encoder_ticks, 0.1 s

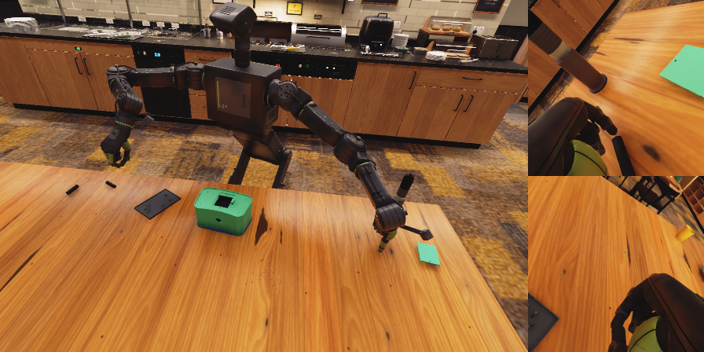R joints 89 56 -90 115 56 -72 66, 510 -217 162, 0 0 -100, 100 -3 0, 0, tips 15 43 106, 19 51 108, 6 44 69, -10 41 61, -22 40 55. L joints 38 65 -30 42 45 -111 138, 270 705 20, -1 0 -100, 99 -11 -1, 41, tips 15 -8 125, 15 -85 125, 6 -44 74, -10 -40 66, -22 -39 59. Torso joints 366. Base. Camera 1037 582 748, -73 -33 -59, -44 90 5
3064,2683,1020,3352,2684,1224,2803,0,15,43,106,19,51,108,6,44,69,-10,41,61,-22,40,55,2479,2791,1703,2520,2563,786,3615,41,15,-8,125,15,-85,125,6,-44,74,-10,-40,66,-22,-39,59,366,0,0,2048

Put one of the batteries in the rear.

3064,2683,1020,3352,2684,1224,2803,0,18,50,102,20,45,104,6,44,68,-10,41,61,-21,40,55,2478,2790,1703,2519,2562,789,3616,41,15,-9,125,15,-85,125,6,-44,74,-10,-40,65,-22,-39,59,366,0,0,2048
